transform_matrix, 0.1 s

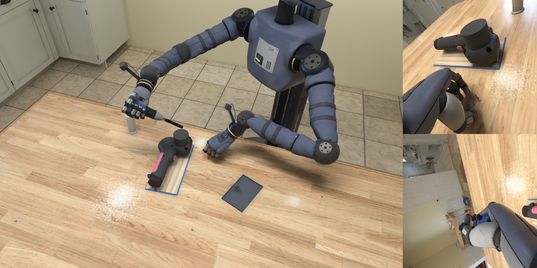R 760 62 338, 34 87 35, 67 4 -74, 0, tips 37 64 102, 20 37 70, 6 36 70, -9 34 69, -23 32 68. L 462 124 18, 1 -19 -98, -100 8 -3, 3, tips 17 -34 107, 18 -60 108, 6 -43 74, -10 -40 66, -21 -39 60. Base. Camera 992 856 1016, -38 -60 -70, -84 53 0
right matrix: 0.659 0.673 0.336 0.760 -0.484 0.036 0.874 0.062 0.576 -0.739 0.350 0.338; gripper: 0.000; thumb: 0.037 0.064 0.102; index: 0.020 0.037 0.070; middle: 0.006 0.036 0.070; ring: -0.009 0.034 0.069; little: -0.023 0.032 0.068
left matrix: -0.089 -0.996 0.015 0.462 -0.978 0.085 -0.192 0.124 0.190 -0.031 -0.981 0.018; gripper: 0.003; thumb: 0.017 -0.034 0.107; index: 0.018 -0.060 0.108; middle: 0.006 -0.043 0.074; ring: -0.010 -0.040 0.066; little: -0.021 -0.039 0.060
base: 0.000 0.000 0.000

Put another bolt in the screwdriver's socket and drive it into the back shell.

right matrix: 0.662 0.668 0.338 0.760 -0.482 0.034 0.876 0.062 0.574 -0.743 0.344 0.339; thumb: 0.034 0.074 0.096; index: 0.020 0.042 0.052; middle: 0.006 0.044 0.051; ring: -0.009 0.042 0.047; little: -0.022 0.038 0.046
left matrix: -0.292 -0.956 -0.027 0.463 -0.937 0.291 -0.192 0.122 0.191 -0.031 -0.981 0.017
